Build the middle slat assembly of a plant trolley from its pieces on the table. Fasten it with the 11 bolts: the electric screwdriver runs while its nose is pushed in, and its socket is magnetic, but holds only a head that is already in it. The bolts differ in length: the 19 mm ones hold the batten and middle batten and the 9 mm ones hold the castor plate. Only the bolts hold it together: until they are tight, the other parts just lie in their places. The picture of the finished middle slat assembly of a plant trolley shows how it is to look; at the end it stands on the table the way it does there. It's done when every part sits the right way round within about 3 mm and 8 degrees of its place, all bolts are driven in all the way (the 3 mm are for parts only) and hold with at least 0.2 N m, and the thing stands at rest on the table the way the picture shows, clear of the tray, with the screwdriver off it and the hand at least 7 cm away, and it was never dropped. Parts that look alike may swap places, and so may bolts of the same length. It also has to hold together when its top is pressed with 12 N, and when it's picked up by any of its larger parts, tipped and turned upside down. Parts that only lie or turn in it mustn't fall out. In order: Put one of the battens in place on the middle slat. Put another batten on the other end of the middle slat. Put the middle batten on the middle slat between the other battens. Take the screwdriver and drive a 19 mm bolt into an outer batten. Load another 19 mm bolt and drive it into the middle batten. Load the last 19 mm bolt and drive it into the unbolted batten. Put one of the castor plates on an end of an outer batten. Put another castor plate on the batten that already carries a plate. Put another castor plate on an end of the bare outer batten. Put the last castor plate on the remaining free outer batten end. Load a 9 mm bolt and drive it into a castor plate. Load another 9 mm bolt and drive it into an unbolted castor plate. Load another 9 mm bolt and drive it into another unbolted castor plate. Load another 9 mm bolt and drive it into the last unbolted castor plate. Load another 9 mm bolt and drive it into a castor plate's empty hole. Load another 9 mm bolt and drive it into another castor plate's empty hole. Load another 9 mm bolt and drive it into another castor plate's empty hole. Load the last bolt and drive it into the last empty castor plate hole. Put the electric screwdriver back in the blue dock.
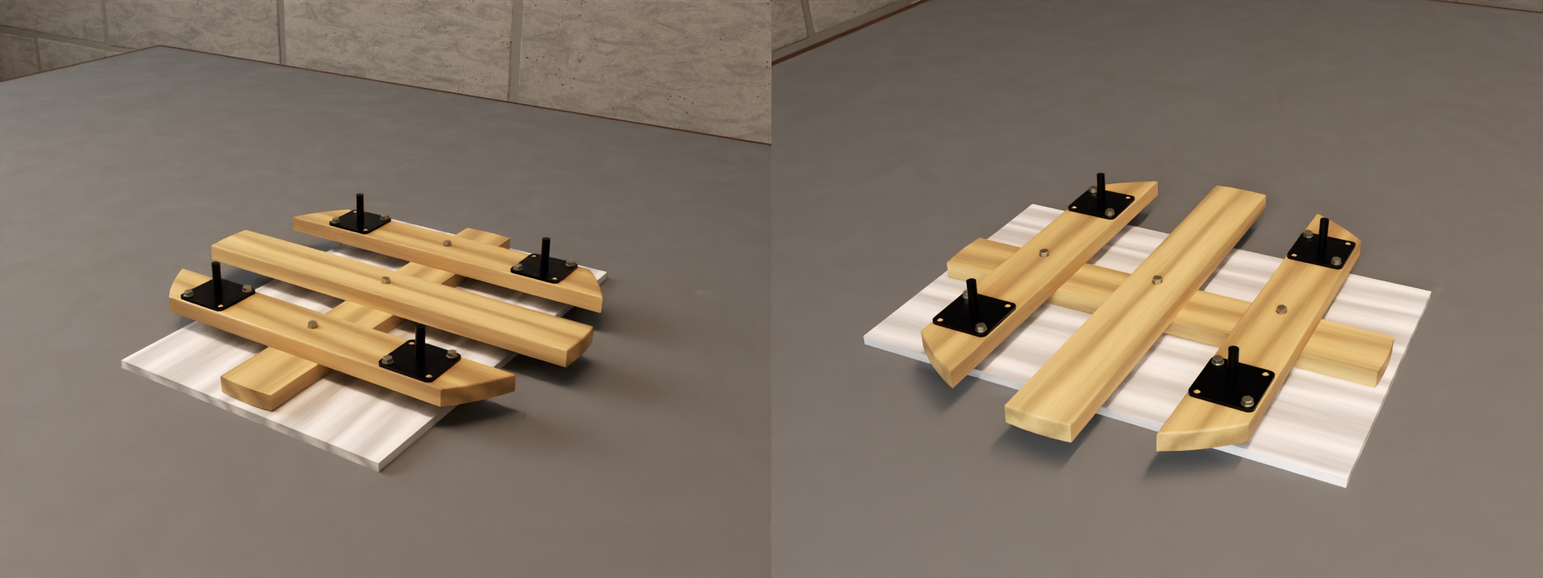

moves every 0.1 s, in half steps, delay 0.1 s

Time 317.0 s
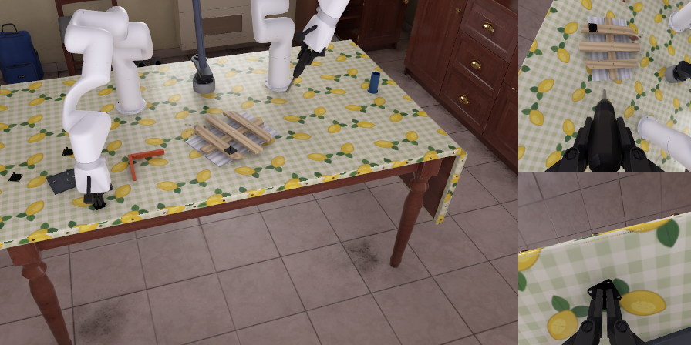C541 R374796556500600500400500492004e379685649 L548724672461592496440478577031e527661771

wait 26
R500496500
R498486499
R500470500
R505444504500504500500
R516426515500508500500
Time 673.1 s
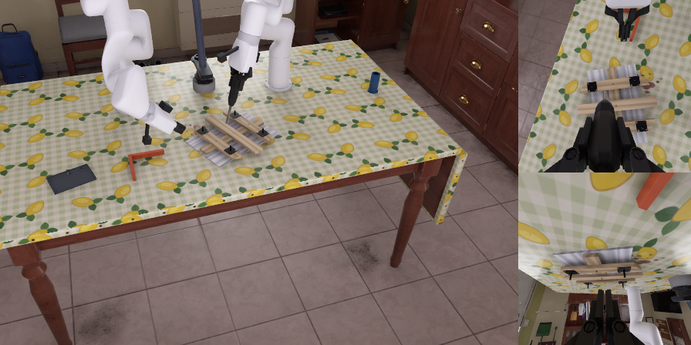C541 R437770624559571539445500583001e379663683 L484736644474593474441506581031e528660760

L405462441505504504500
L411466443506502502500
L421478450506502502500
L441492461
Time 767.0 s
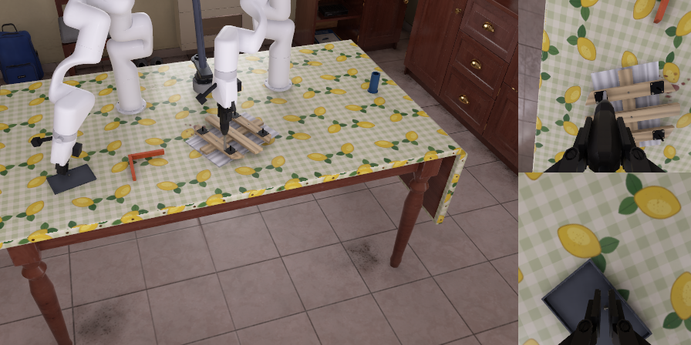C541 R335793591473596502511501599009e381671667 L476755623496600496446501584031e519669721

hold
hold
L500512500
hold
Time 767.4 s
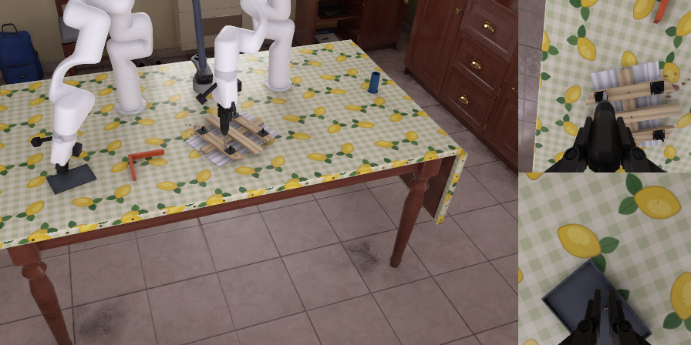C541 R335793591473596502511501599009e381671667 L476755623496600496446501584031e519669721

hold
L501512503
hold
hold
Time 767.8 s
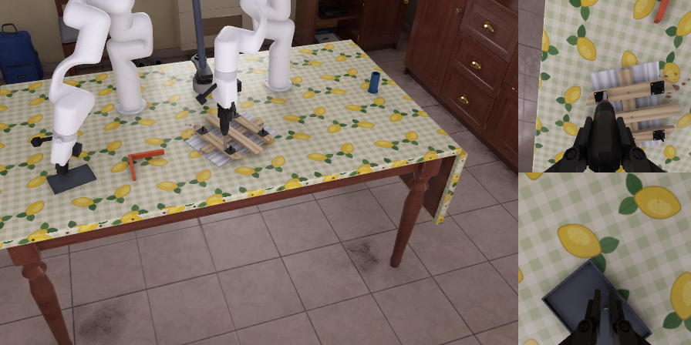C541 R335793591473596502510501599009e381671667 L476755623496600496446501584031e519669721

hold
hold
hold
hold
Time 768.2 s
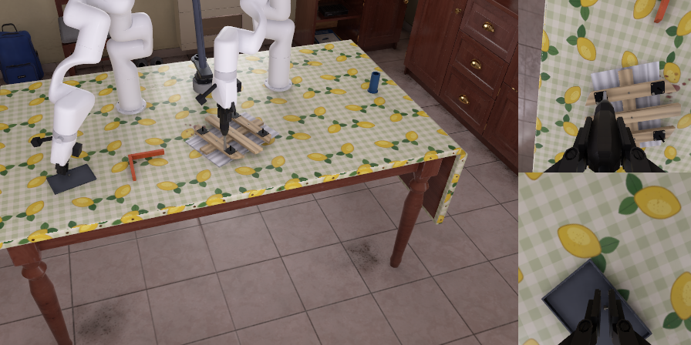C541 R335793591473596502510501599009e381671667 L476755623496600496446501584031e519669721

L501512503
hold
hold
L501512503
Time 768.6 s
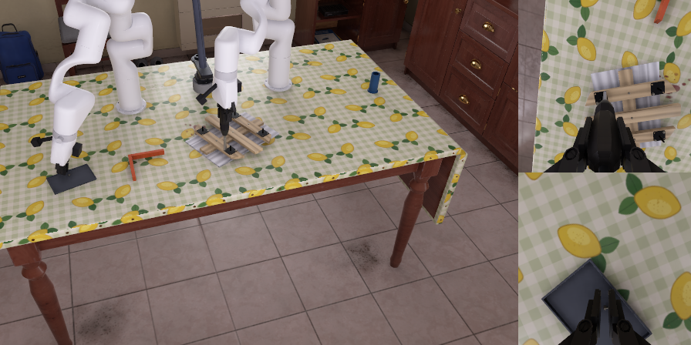C541 R335793591473596502510501599009e381671667 L476755623496600496446501584031e519669721

hold
hold
hold
L501514503
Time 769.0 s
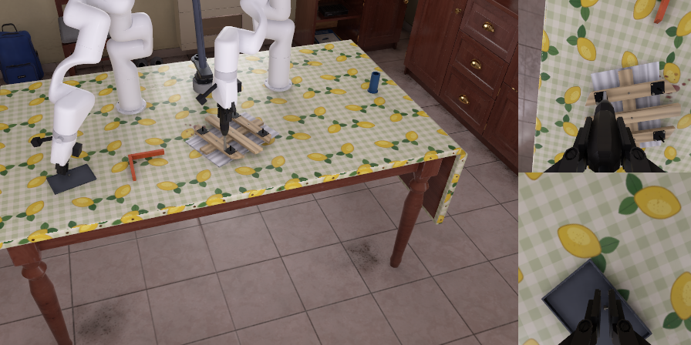C541 R335793591473596502510501599009e381671667 L476755623496600496446501584031e519669721

hold
hold
hold
hold
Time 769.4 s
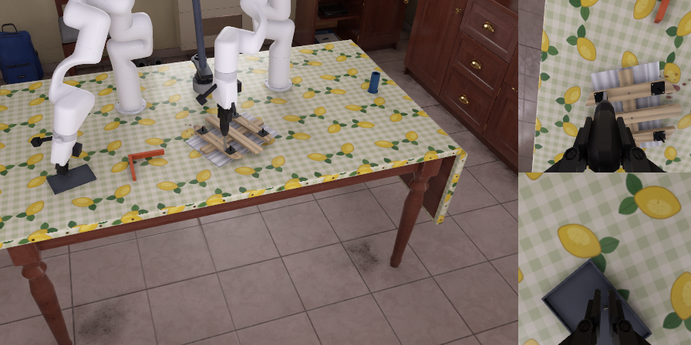C541 R335793591473596502510501599009e381671667 L476756623496600496446501584031e519669721

hold
L501512503
hold
L501514503
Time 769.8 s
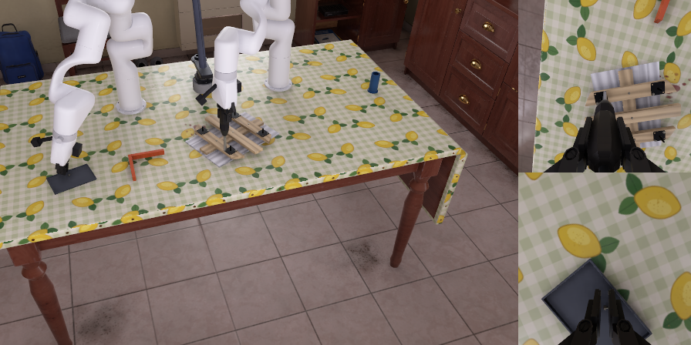C541 R335793591473596502510501599009e381671667 L476756623496600496446501584031e519669721

hold
hold
hold
hold
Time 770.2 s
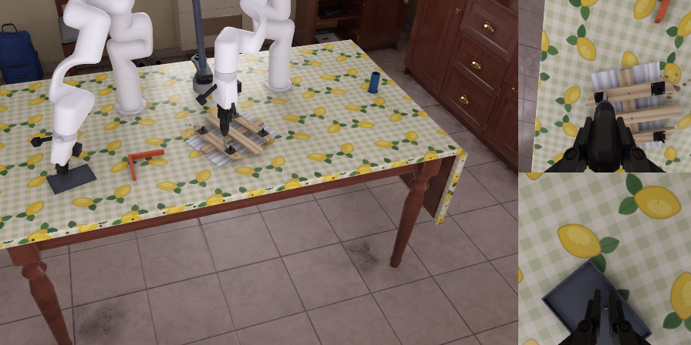C541 R335793591473596502510501599009e381671667 L476756623496600496445501584031e519669721

hold
hold
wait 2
Re526506496 Le523502488
hold
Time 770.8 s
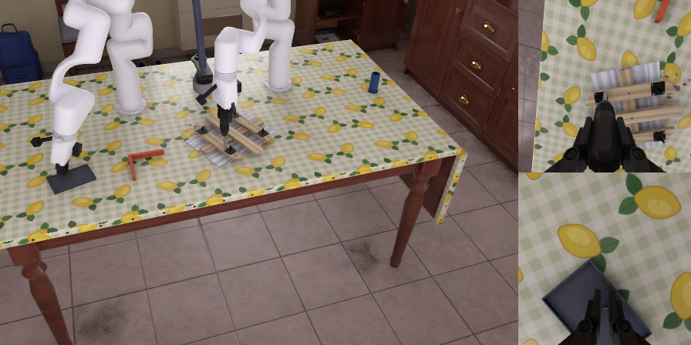C541 R335793591473596502510501599009e381671667 L476756623496600496445501584031e519669721

hold
hold
hold
hold
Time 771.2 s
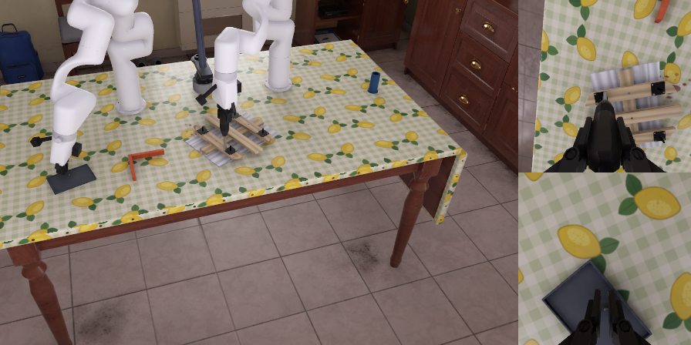C541 R335793591473596502511501599009e384671666 L476756623496600496446501584031e522669719

hold
hold
hold
hold
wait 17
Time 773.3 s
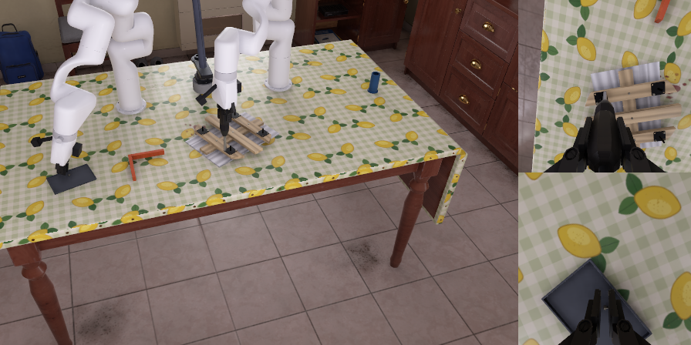C541 R335793591473596502510501599009e384671666 L476756623496600496446501584031e522669719

hold
hold
hold
hold
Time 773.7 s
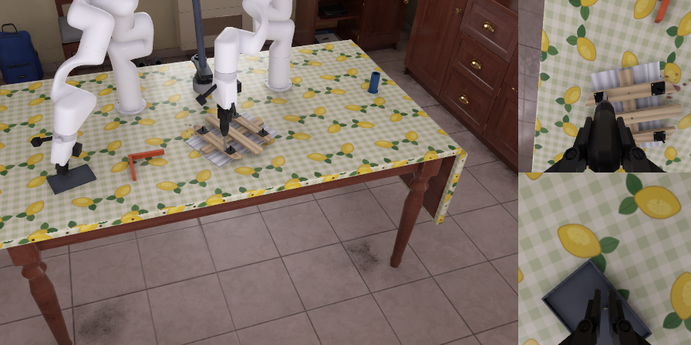C541 R335793591473596502510501599009e384671666 L476756623496600496446501584031e522669719

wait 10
R500500500500500500532 L503512503
R500500500502500501500 L508510513497500501500
L516506524494500505500
L520506531489500507500
L523510534487500508500
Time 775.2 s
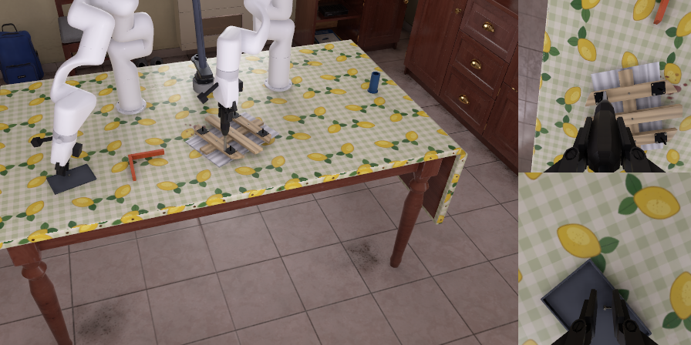C541 R335793591472596503510500599029e385672666 L478755625492599490445504584031e524666726

R502498501 L524512539484500510500
L524514537484500512500
L521514534484500512500
L518514531484500510500
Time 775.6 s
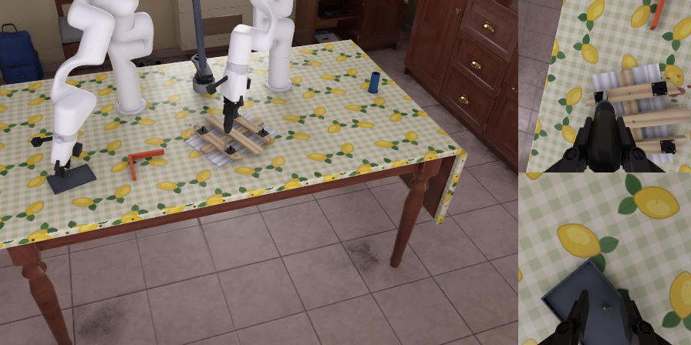C541 R335793591472596503510500599041e385671666 L481756630483596477445510583031e525662737

L511510524487500508500
L507504517490500505500
L503492509
L501478503500500500500
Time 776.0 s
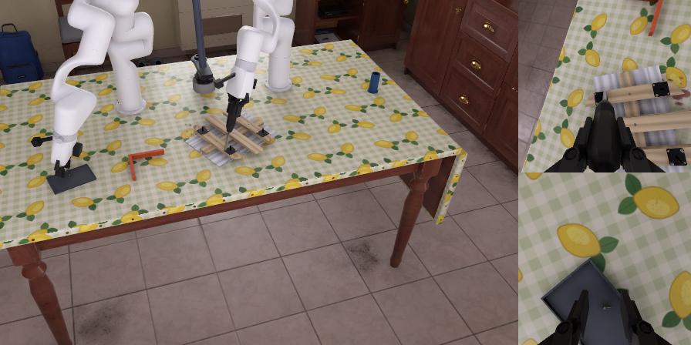C541 R335793591472596503510500599041e385671666 L484758635476590465444516581031e526660745

L501462498
L501452496
L501458498
L500472500
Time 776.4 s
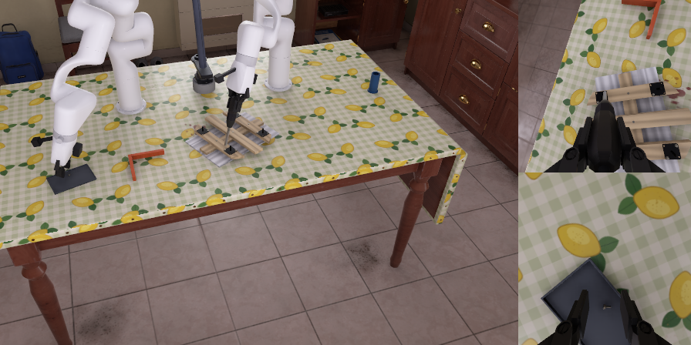C541 R335793591472596503510500599041e385671666 L484752635476590465444516581031e526660749

L502482501
L500486500
hold
L500498500
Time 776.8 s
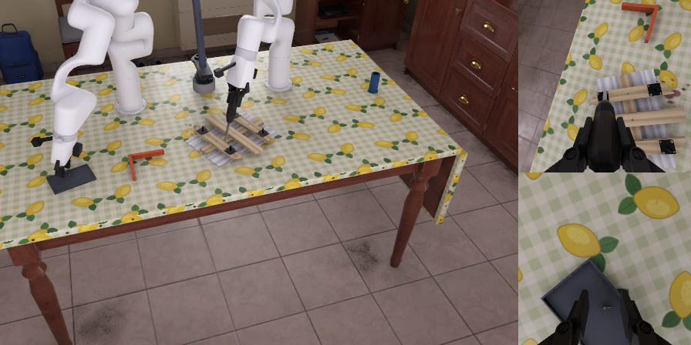C541 R335793591472596503510500599041e385671666 L484748635476590465444516581031e526660751

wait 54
R500500500500502500468
R502500501500510500500
R502500501498516499500
R503500503499518497500
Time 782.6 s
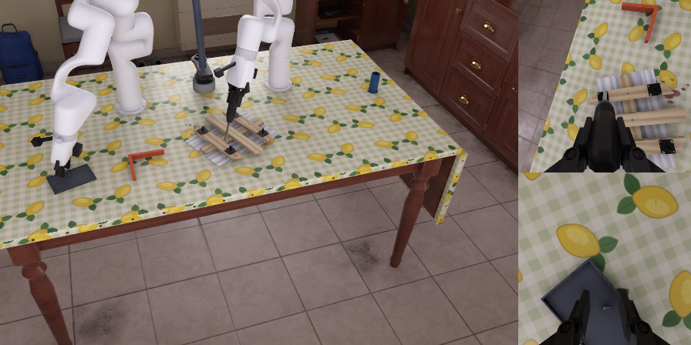C541 R336793591473596504513500599034e385672666 L484748635476590465444516581031e526660751

R501500504499520497500
R504498501497526495500
R504498501497532495500
R502500501497536495500
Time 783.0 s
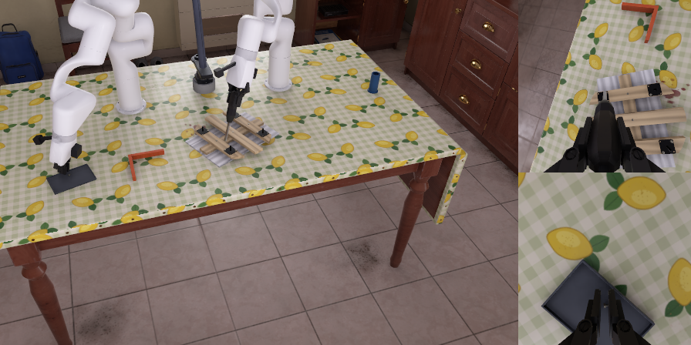C541 R336793592475597506528501596009e385672665 L484748635476590465444516581031e526660751

R503502503499536497500
R503502503499538497500
R506500502499538496500
R503500503499538496500
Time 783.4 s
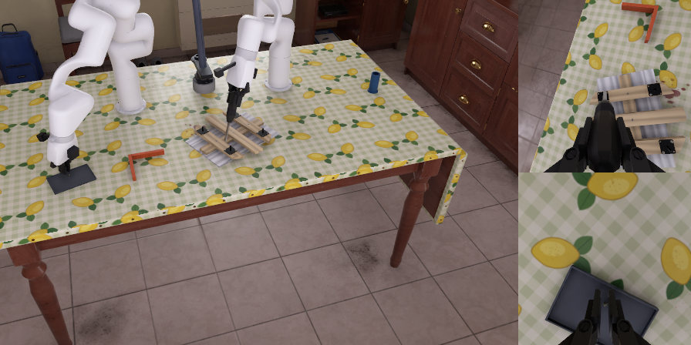C541 R337793592481598511555502583009e386673663 L484748635476590465444516581031e526660751

R501500504501538498500
R503500503501538498500
R506500502501538498500
R504500501503538499500
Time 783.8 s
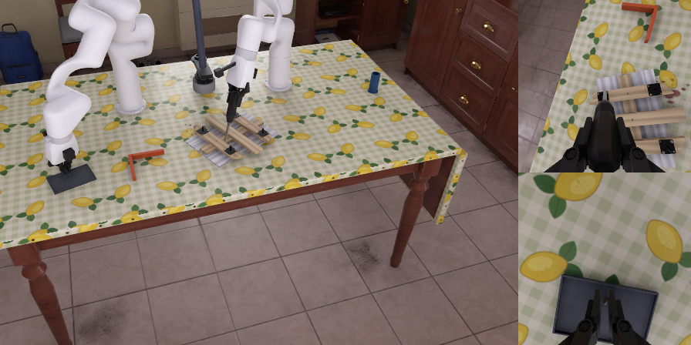C541 R338793593486598516575500566009e387675662 L484748635476590465444516581031e526660751

R505500504503538499500
R505500504503538499500
R503498503502538501500
R505502504504538501500
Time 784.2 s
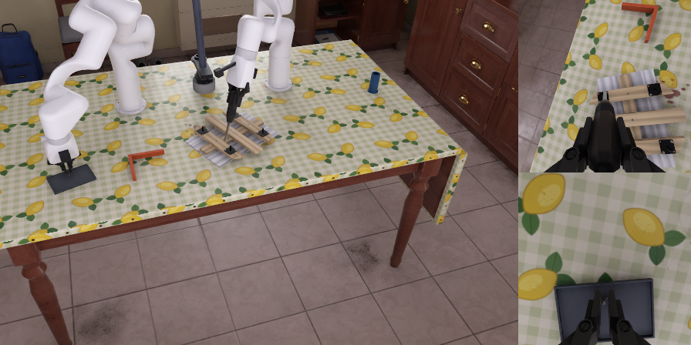C541 R338793593491598519589499546009e387676660 L484748635476590465444516581031e526660751

R505502504504538501500
R505500504504538499500
R505500504506538500500
R503500505506536502500
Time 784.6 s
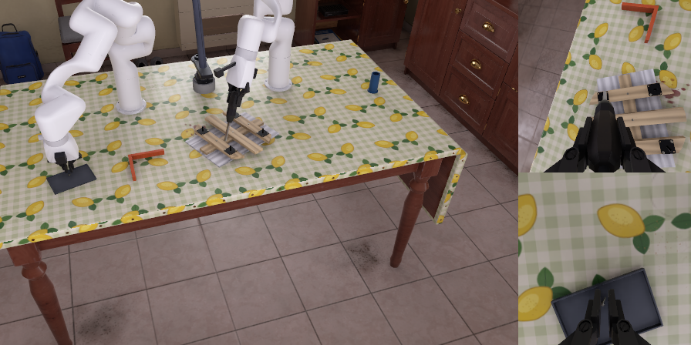C541 R339793594496597524598499520009e388678658 L484748635476590465444516581031e526660751

R503500503506532502500
R501500503504524501500
R504500501502516501500
R499498502502510501500
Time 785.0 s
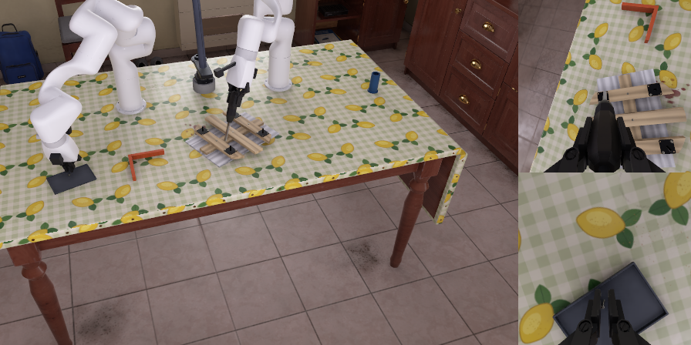C541 R340793595501596527600500497009e389680656 L484748635476590465444516581031e526660751

R500498500502506501500
hold
hold
hold
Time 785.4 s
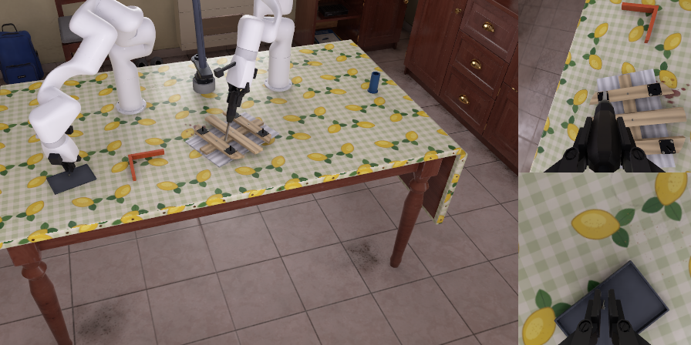C541 R340793595502596528600500492009e389680655 L484748635476590465444516581031e526660751

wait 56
R499502502
R499510502498500499500
R499514502
R500514500
R501508498
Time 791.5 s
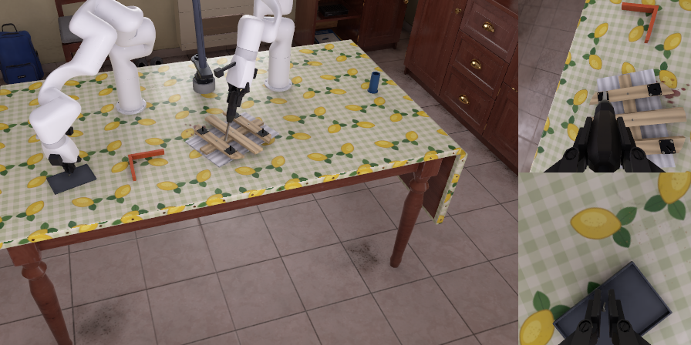C541 R340795595502596528600500492009e389681655 L484748635476590465444516581031e526660751

R500506500
R500504500
R500506500
R500506500500502500490
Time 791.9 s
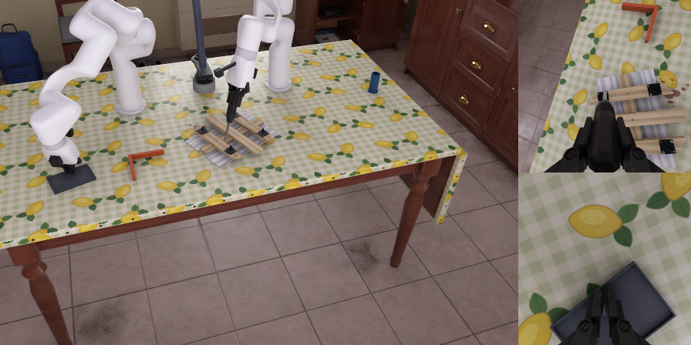C541 R340796595502596528600500492009e389681654 L484748635476590465444516581031e526660751

hold
hold
hold
R504504499500498500500
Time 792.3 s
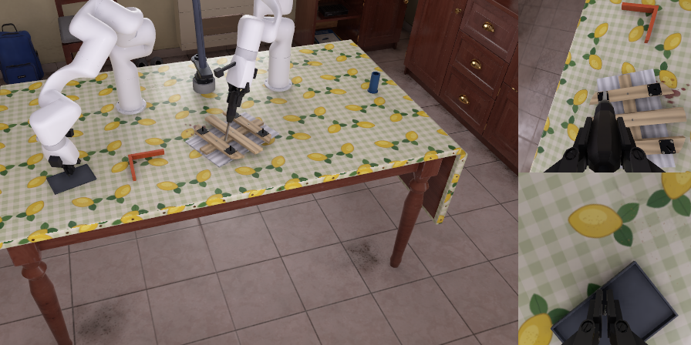C541 R339796595503596527600500491002e389682654 L484748635476590465444516581031e526660751

hold
hold
hold
R502504501
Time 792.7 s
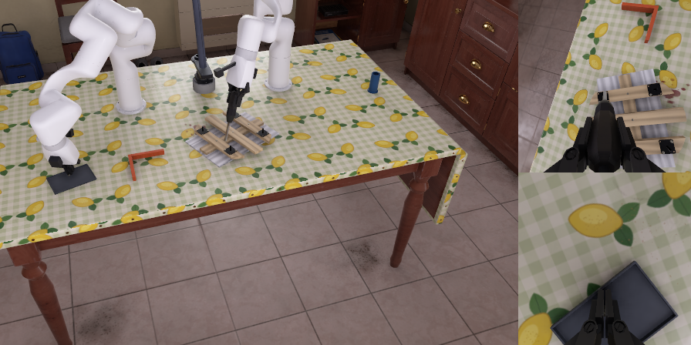C541 R340796595502596527600500492001e389682654 L484748635476590465444516581031e526660751

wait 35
R502500501 L498496499
R502488501 L490490497502500501500
R506470502501498498500 L477480493504502501500
R513446504499492496500 L459464489506504502500
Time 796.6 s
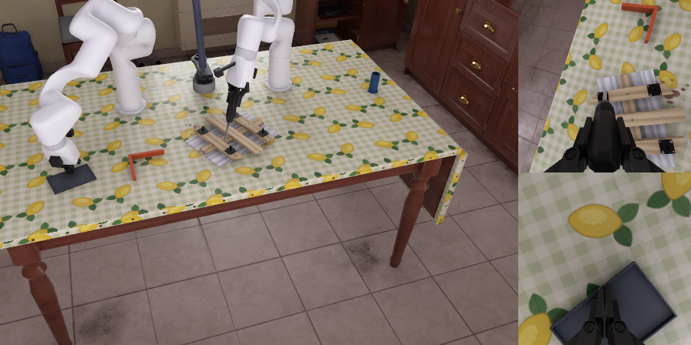C541 R340795595502596527600500492001e389680656 L483747635475591466444515581031e526660750

R526442510501484490500 L442452484508504502500
R538456512500474485500 L431442480510504503500
R546476514502468482500 L425442479513504504500
R552486514502466482500 L424440481513504504500
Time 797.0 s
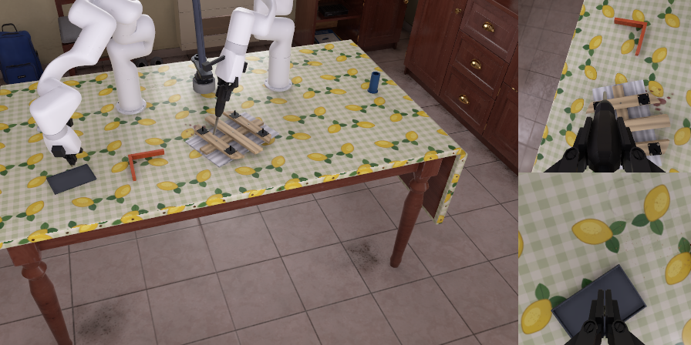C541 R345786597505596527600494503001e387675662 L473738632474592471445510583031e525660746

R554490515500466481500 L430448482511504504500
R555492517500466479500 L443468482508502502500
R553492517498468479500 L459492485504502501500
R552492516498468480500 L476510488
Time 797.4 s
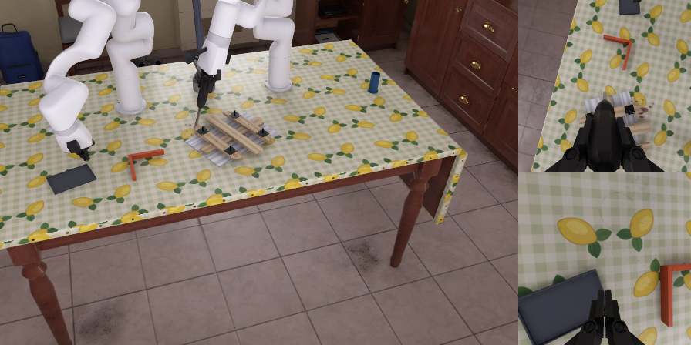C541 R356783600511595529594480527001e386671667 L459729628472594480447502585031e523662736

R552494516498468480500 L488510492
R552494514496466480500 L495508496
R552494516496466478500 L496502499500500500500
R552492514494468479500
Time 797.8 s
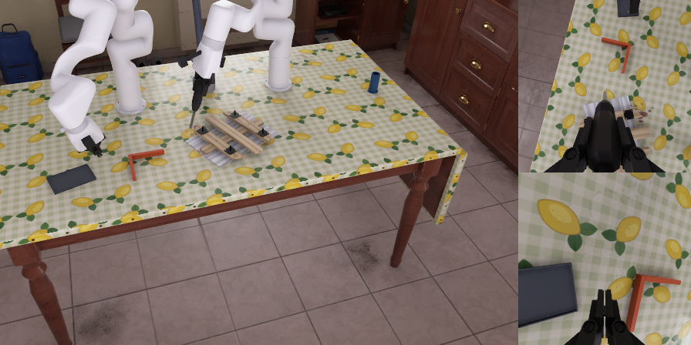C541 R368782603519593531580467551001e384668672 L455731626471594480448502585031e523664732

R554492515494468479500
R552490514494468479500
R553488512494468479500
R550490514494470479500
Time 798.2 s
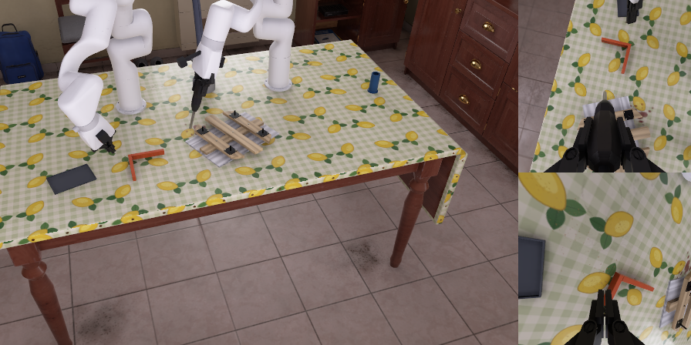C541 R378780606524592532563460567001e383667675 L455731626471594481448502585031e523664732

R552490514492470479500
R550490514492468479500
R551488512490468478500
R550492514490468478500
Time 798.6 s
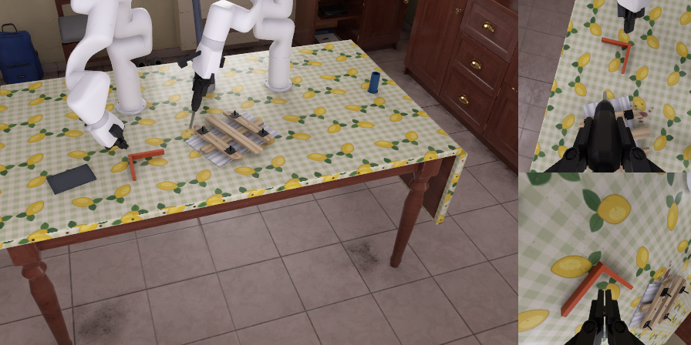C541 R388778609530589533540457581001e382665678 L455731626471594480448502585031e523664732

R550492515490470478500
R550492515490470478500
R550492515488470477500
R552492516488470477500
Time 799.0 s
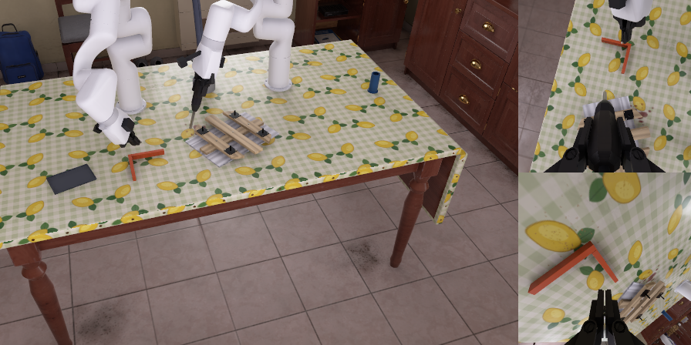C541 R398776612536587534514459590001e381664680 L455731626471594480448502585031e523664732

R552490514486472477500
R552490514486472477500
R553494517486472479500
R553492517486472479500
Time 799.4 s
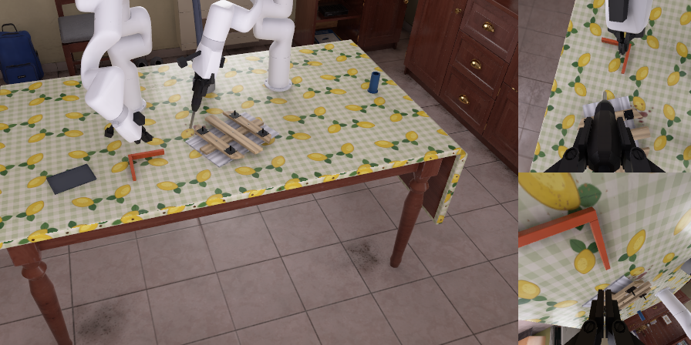C541 R409774615543584535489467594001e381663682 L455731626471594480448502585031e523664732

R552492516486472479500
R550492514486472479500
R553492512484472478500
R555492513484472476500
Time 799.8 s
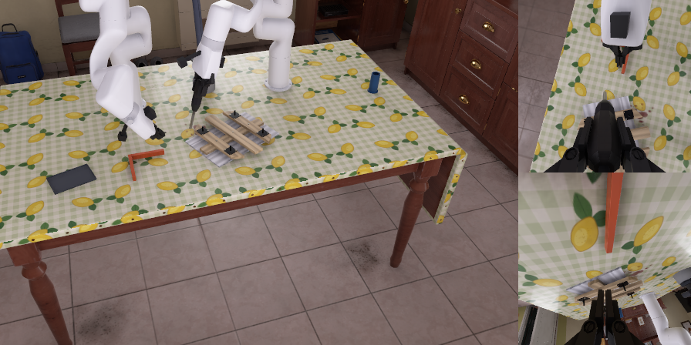C541 R420773618548580535466480592001e381663684 L455731626471594480448502585031e523664732

R552492516486476479500
R552494520486480483500
R548494519489486488500
R535494515494492492500
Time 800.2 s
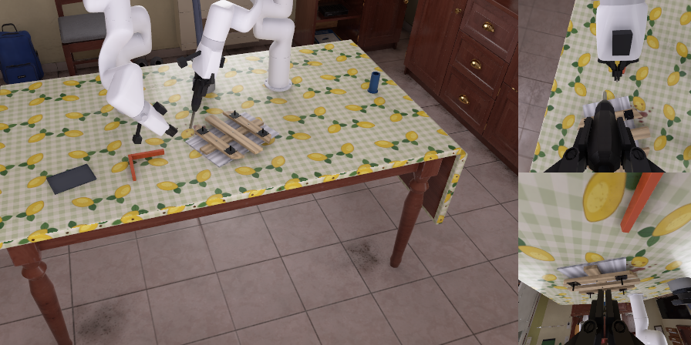C541 R431771622553577536448496585001e382663685 L455731626471594480448502585031e523664732

R520496510
R510498507
R507500504
R502500501
